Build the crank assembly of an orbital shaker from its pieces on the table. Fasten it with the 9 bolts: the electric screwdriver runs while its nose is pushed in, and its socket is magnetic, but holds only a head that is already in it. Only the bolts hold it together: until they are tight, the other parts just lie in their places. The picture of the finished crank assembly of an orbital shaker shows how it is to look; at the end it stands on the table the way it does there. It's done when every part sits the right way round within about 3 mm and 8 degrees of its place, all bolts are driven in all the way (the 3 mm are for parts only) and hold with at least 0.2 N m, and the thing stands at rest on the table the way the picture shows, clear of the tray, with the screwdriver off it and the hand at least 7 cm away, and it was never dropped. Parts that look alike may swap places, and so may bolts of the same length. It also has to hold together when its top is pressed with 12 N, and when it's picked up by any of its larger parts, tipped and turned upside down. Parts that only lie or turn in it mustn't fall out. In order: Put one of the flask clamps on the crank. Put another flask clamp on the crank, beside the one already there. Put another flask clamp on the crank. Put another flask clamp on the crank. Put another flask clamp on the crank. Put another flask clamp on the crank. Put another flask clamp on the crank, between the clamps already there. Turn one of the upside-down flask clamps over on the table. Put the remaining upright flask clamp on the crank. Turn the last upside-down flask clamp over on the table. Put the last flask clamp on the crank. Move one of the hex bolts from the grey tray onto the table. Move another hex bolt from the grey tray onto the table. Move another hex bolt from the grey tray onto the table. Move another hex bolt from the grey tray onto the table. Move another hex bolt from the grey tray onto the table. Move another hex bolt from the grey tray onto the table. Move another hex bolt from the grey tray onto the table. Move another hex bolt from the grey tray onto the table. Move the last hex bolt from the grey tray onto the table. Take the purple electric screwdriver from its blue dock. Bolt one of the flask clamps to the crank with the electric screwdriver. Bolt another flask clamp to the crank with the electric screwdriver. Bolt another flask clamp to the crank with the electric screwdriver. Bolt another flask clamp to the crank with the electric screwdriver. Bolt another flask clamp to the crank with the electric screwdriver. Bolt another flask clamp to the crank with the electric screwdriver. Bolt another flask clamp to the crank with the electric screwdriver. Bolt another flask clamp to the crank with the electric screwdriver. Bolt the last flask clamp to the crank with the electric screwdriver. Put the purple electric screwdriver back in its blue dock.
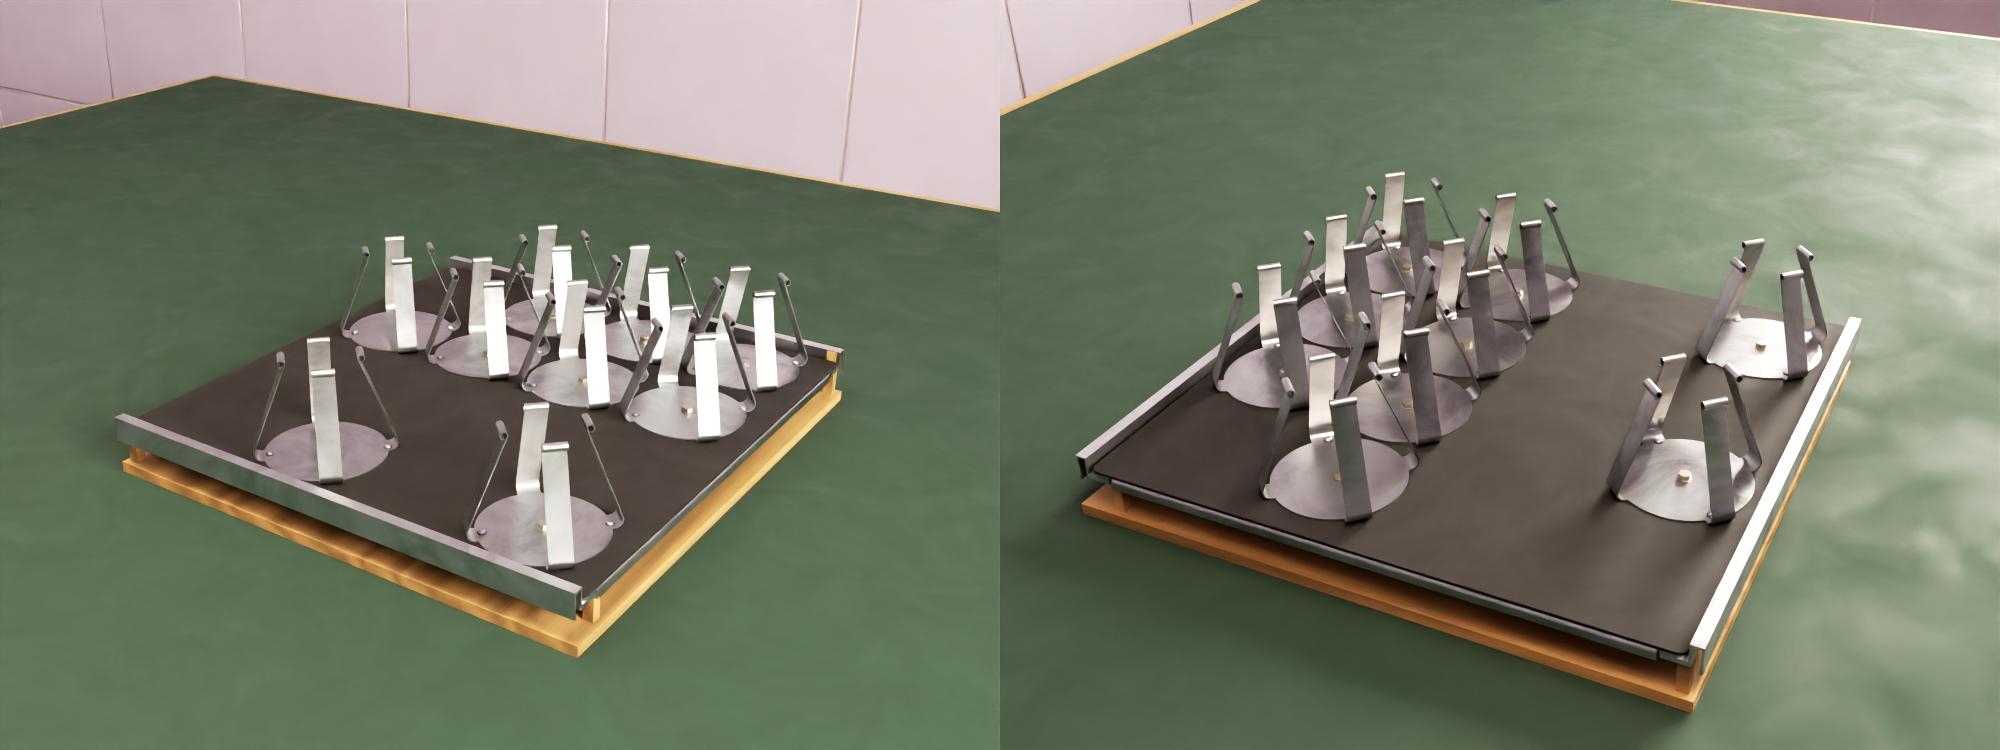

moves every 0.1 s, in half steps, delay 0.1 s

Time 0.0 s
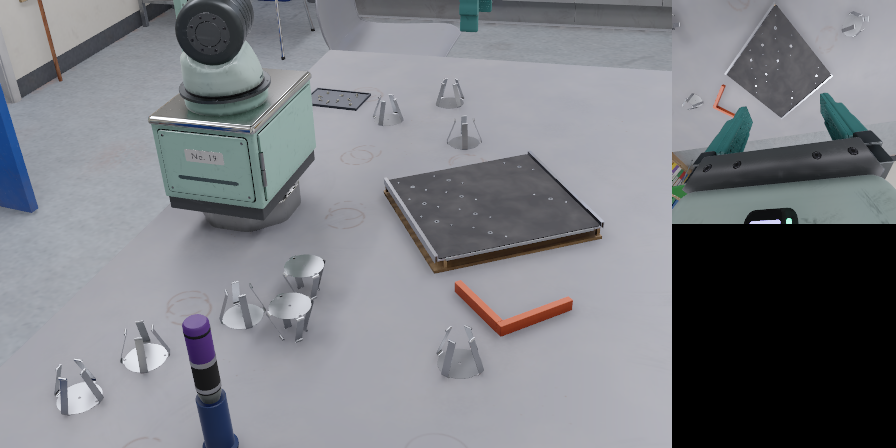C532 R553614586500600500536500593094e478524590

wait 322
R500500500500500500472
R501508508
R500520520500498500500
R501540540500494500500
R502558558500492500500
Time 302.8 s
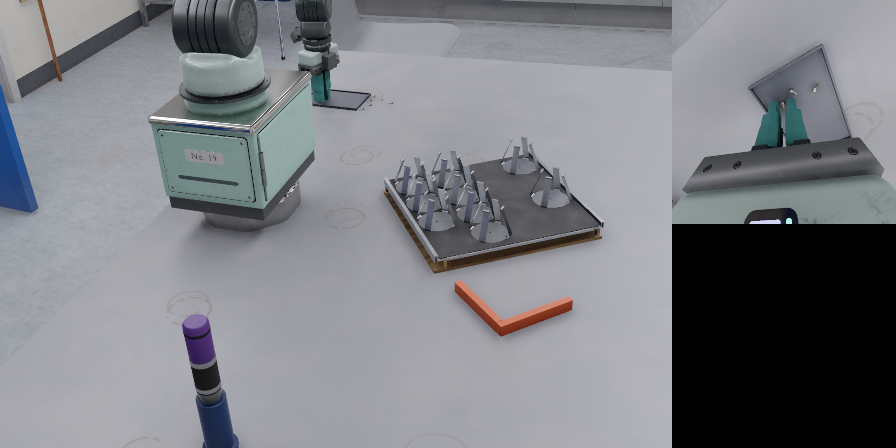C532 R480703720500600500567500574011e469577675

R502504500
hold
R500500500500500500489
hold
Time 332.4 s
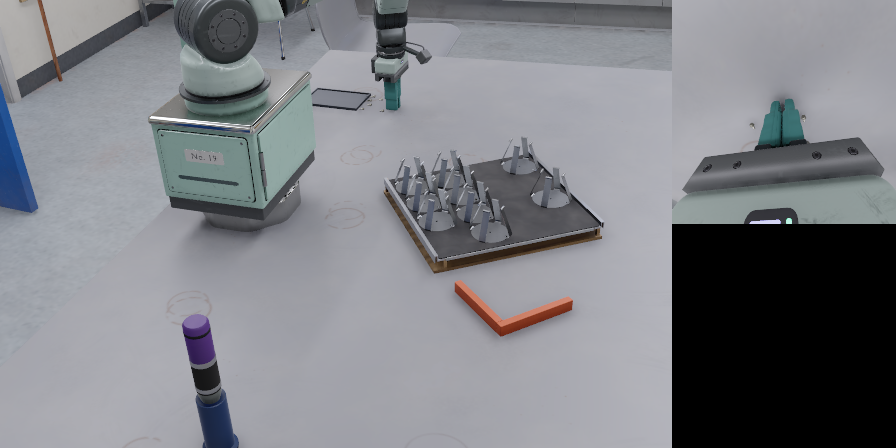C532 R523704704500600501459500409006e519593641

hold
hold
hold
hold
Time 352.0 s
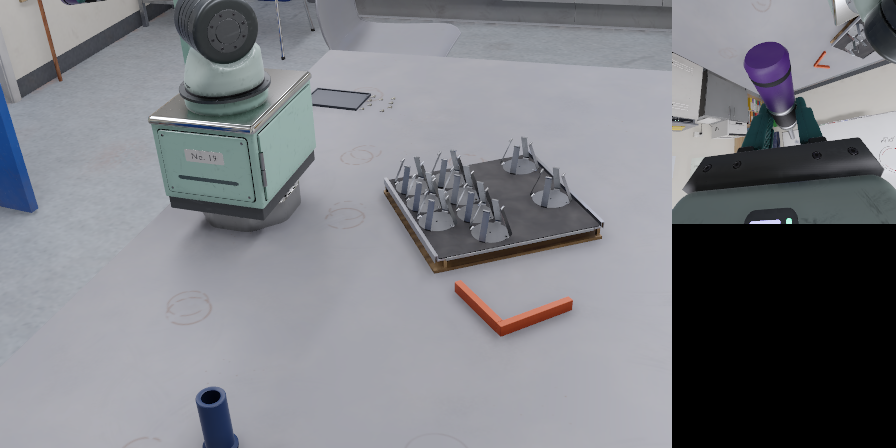C532 R409582550549575455567500574033e455518600

R535520457502480504500
R548526444502472504500
R559532433504466506500
R565534431504464506500
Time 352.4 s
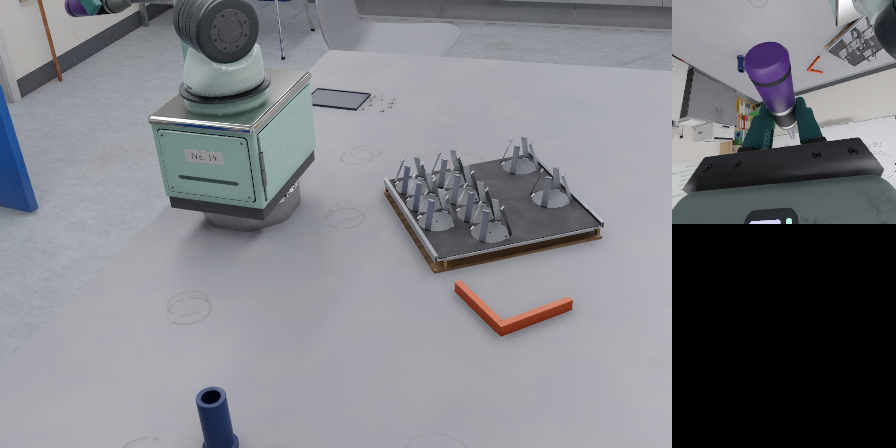C532 R415586542553577464557500582033e453518600

R571536430502462506500
R573540434502462506500
R580542442503460508500
R584540451503460508500
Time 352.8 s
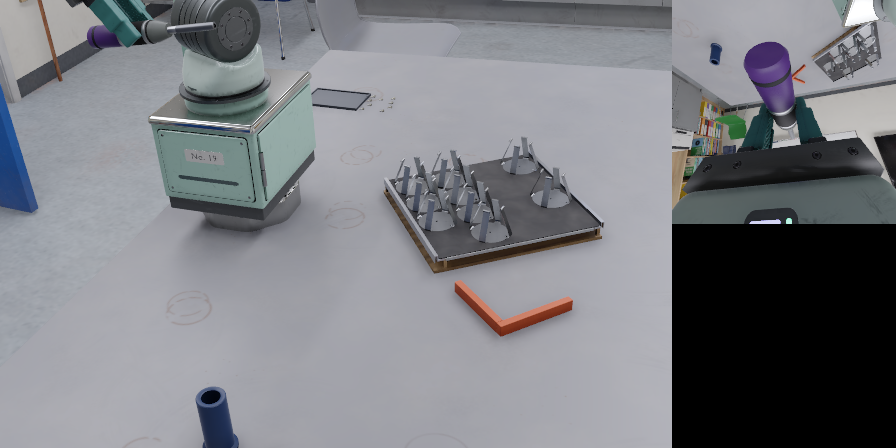C532 R431595526557580483529499596033e446517594

R591538463501460508500
R596540476500460506500
R600540492500462506500
R601538504500462506500
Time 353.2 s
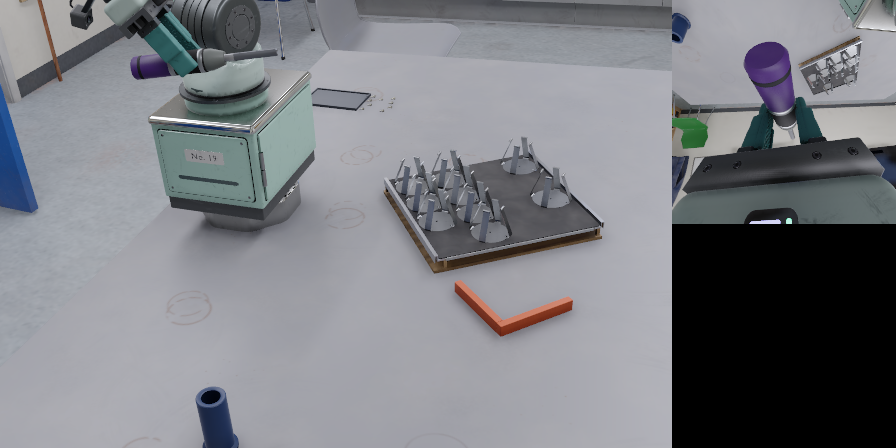C532 R450603520555583500501499600033e443517588

R601536514499462508500
R596536521499462508500
R596538529498462506500
R593536535498464506500
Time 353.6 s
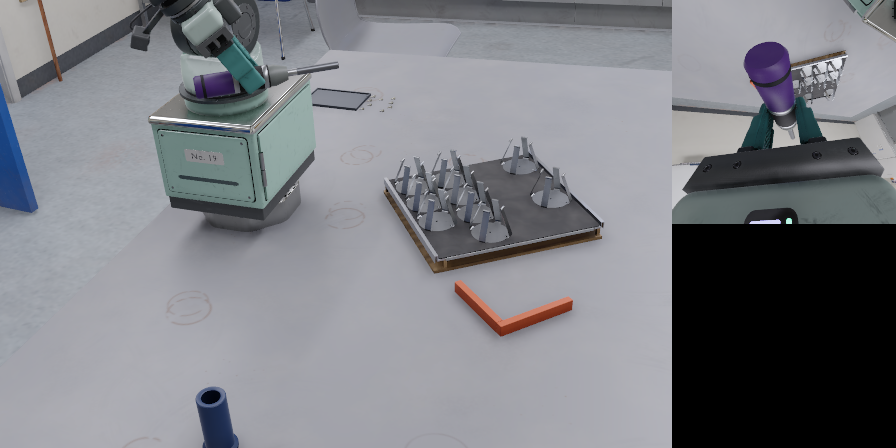C532 R471611523548587514474498597033e444518584

R592536543498464506500
R592536549496462506500
R588538553496462506500
R587536559496464506500e503506466
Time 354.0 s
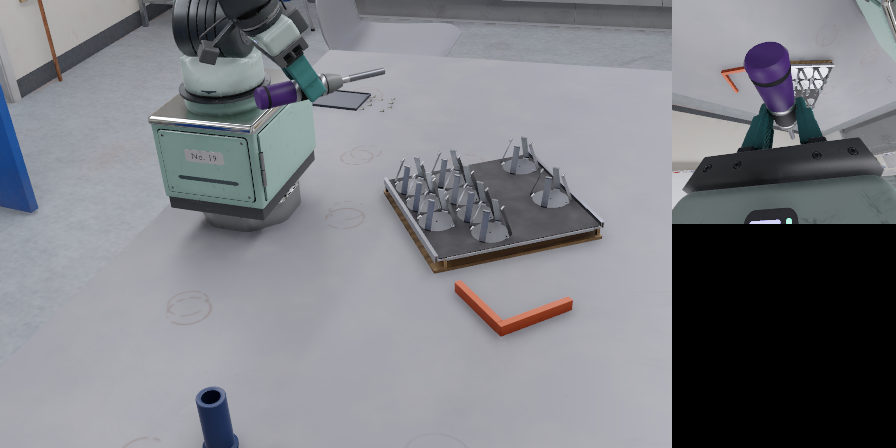C532 R490619532539589524450498587033e446518579

R579538566496464506500
R574538569496464504500
R570538577496462504500
R564536577496462504500
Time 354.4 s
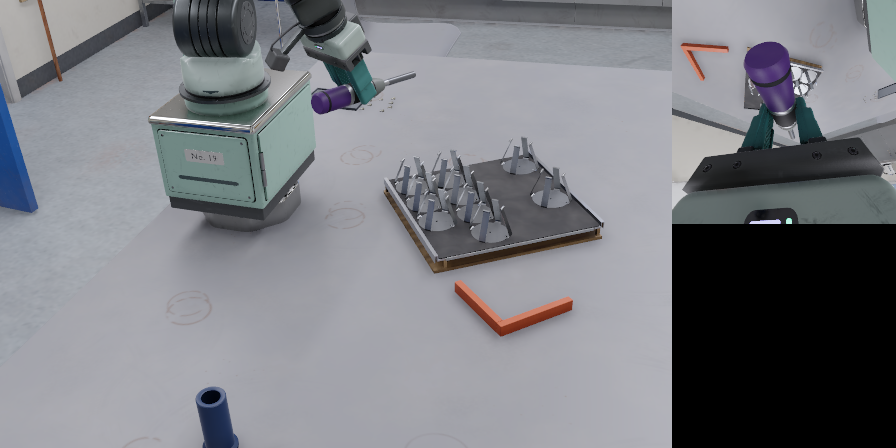C532 R506628546528591530429498571033e447520571

R561536586494462504500
R555536588494464504500
R547534589494464504500
R541534589494464502500
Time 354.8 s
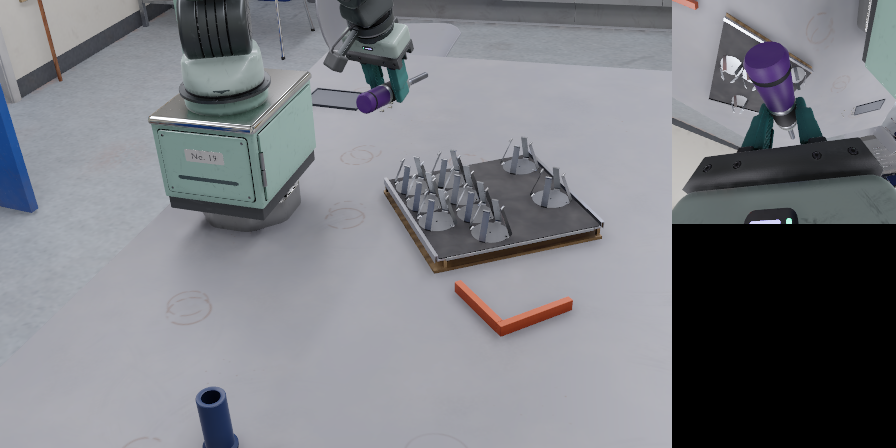C532 R517634562517593533415497552033e453522565

R539536591494464502500
R537536591494464502500
R537536591494464502500
R539534593494464502500
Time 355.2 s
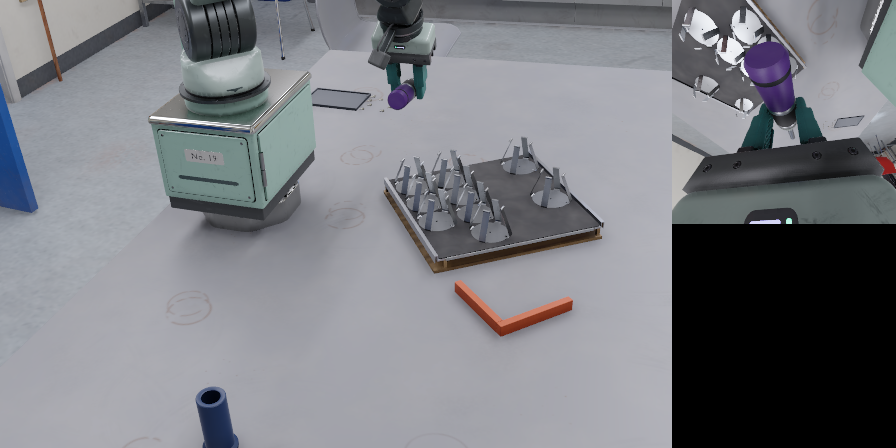C532 R525642581506595531404497529033e466526560

R540534597494464502500
R538534597492464501500
R533536596492464499500
R531538596494462498500
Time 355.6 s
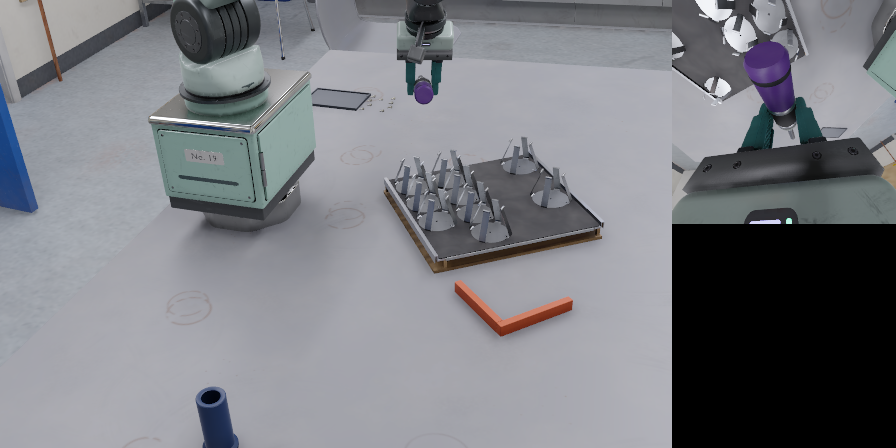C532 R532650600497596527400496504033e484532564

R528538596494462500500
R522538597494464500500
R518538601492464499500
R514536599492464497500
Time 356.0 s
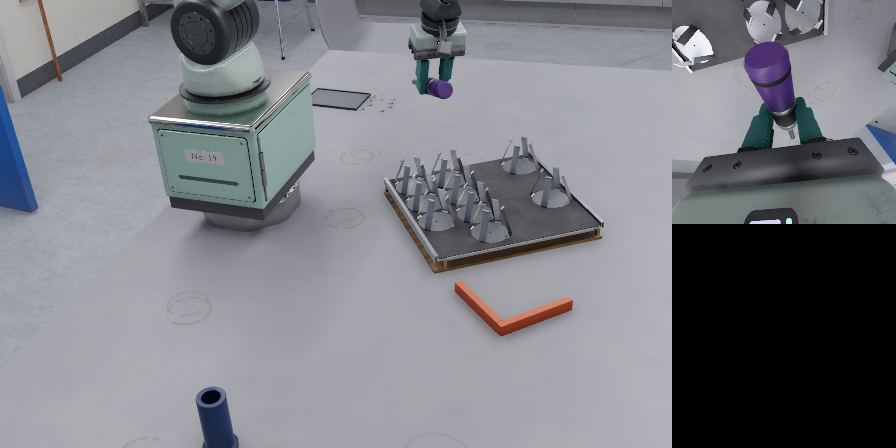C532 R538658620490597521403495477033e501540574

R510534600494464496500
R506534604494462496500
R500532600494464496500
R494532601494464496500
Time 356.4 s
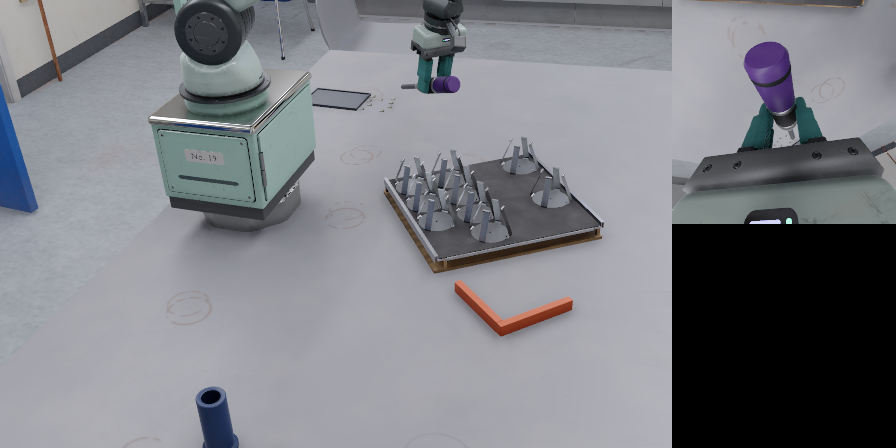C532 R540666641488598512412495453033e512548591

R491534597494464496500
R494534601496464496500
R494534599496464494500
R490536603496464494500
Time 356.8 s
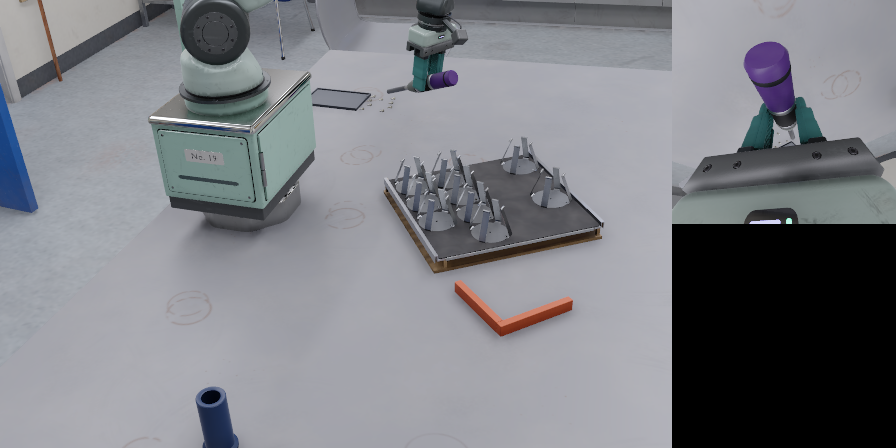C532 R538673661488599505427494432033e517557608

R488538601496464494500
R487540595496466494500
R490538579498472496500
R491536567498478496500
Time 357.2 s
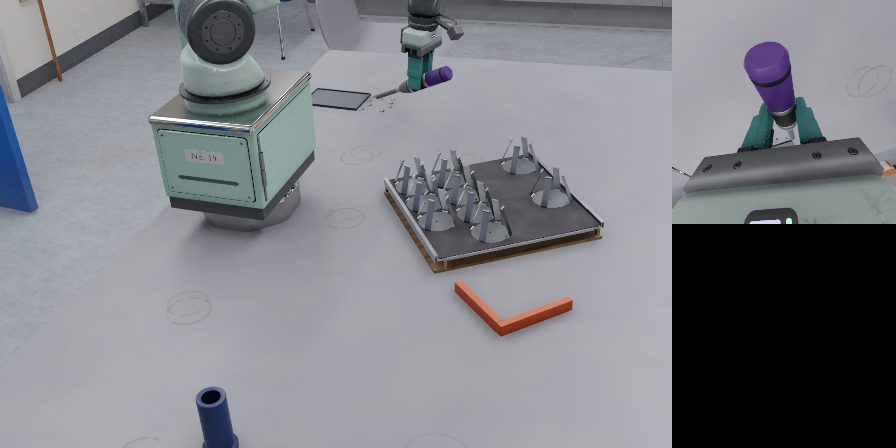C532 R535682684491600498448494415033e518571629

R497534540500486496500
R500530520500492498500
R502518506
hold
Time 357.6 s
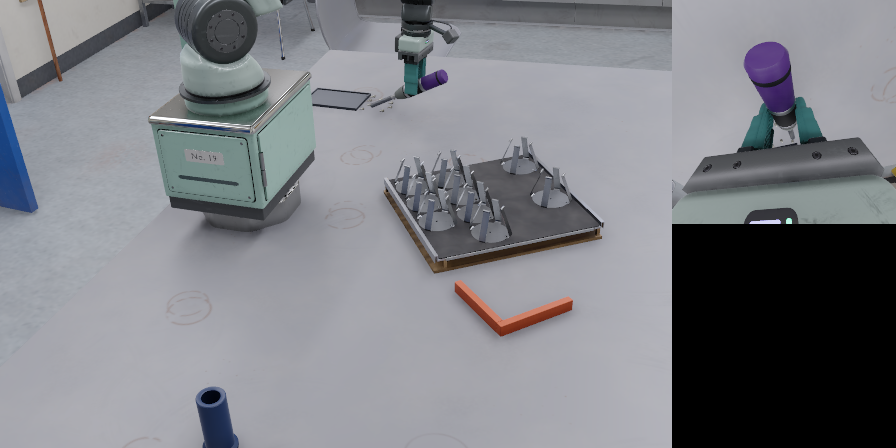C532 R534689691493600496456494410033e518577635

R502498500
hold
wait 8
R498504502502500504500
R496510504505500510500
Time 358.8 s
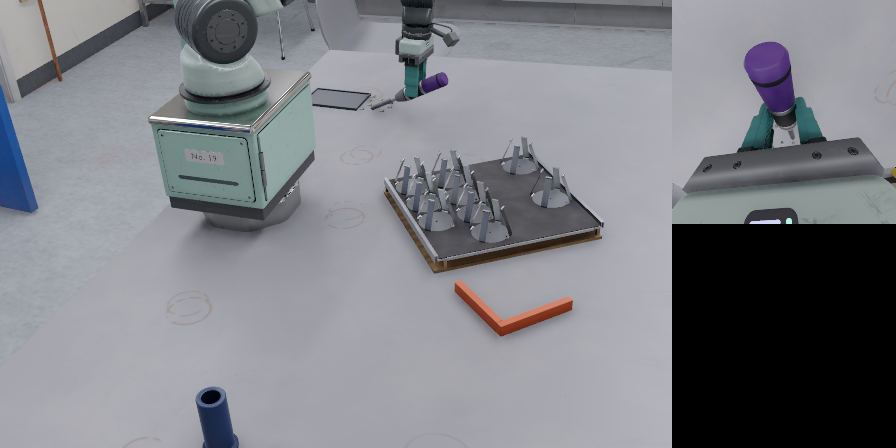C532 R535690691493600496456494410033e518578635

R496520504507502515500
R494524504509502517500
R494522504507500515500
R492514505505500512500
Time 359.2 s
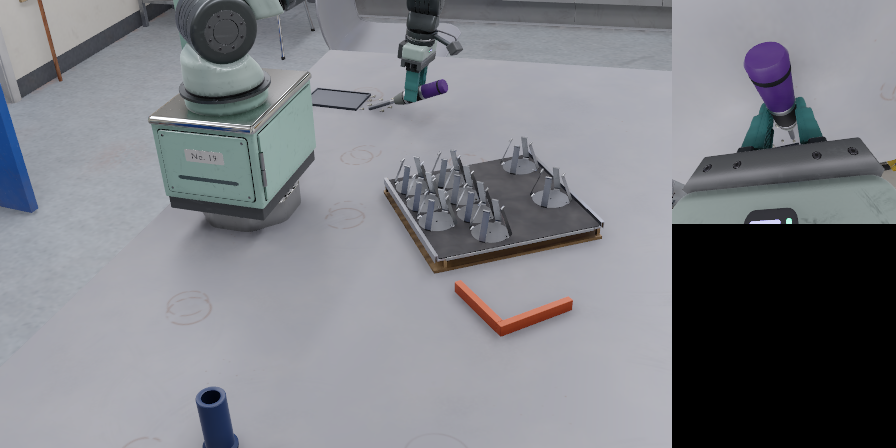C532 R534693692484599501456494410033e522584632

R492508505
R488504503
hold
R492500503
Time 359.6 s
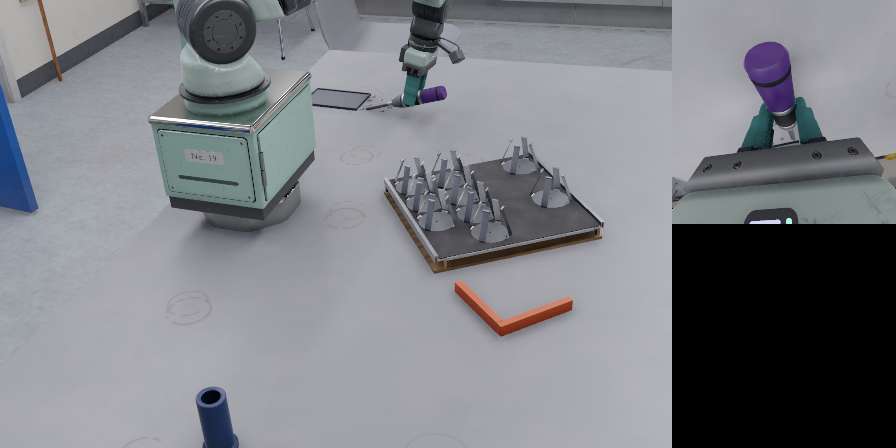C532 R533695693479598503456493410033e524587631

hold
hold
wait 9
R498500500
R496500502
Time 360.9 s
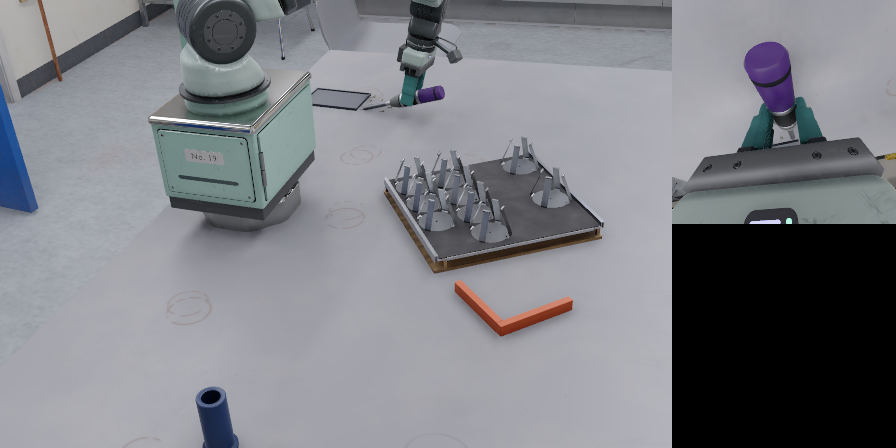C532 R532695693479598503456493410033e524587631

R494500502
R492500503
R492500503
R490500505
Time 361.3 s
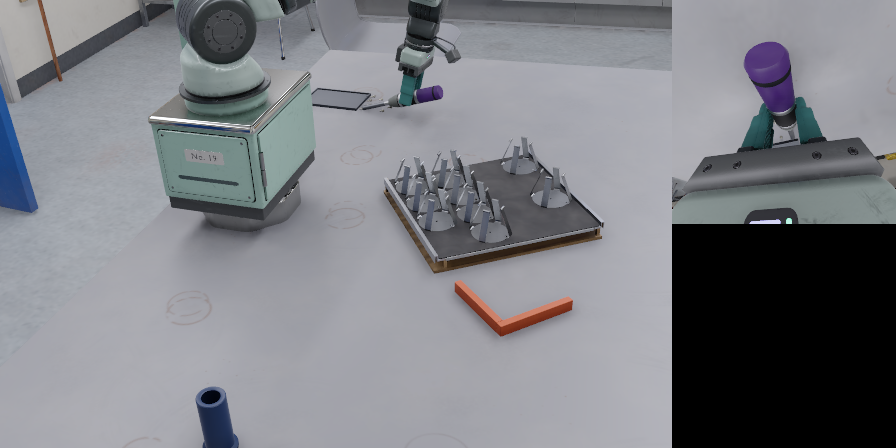C532 R531695693479598503456493410033e523587631

R492500503
hold
R498500500
hold
hold
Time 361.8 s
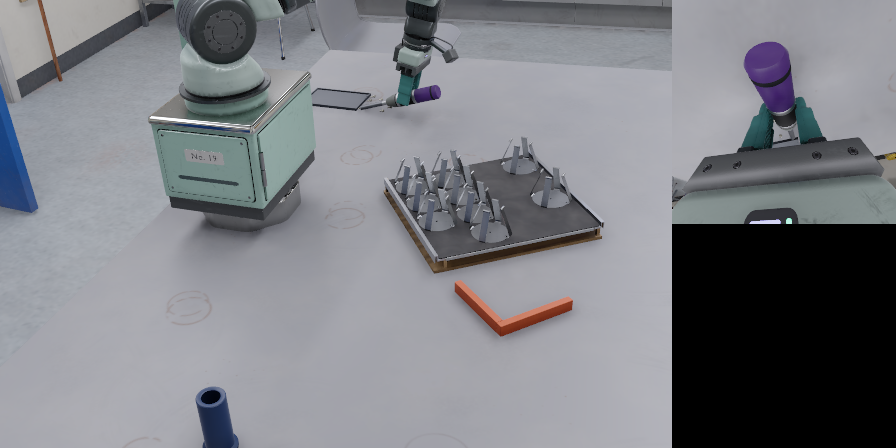C532 R530695694479598503456493410033e523586632

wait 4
R502496498
R506490496500500496500
R512476495497500488500
R514458495492498479500
R514446495490498471500
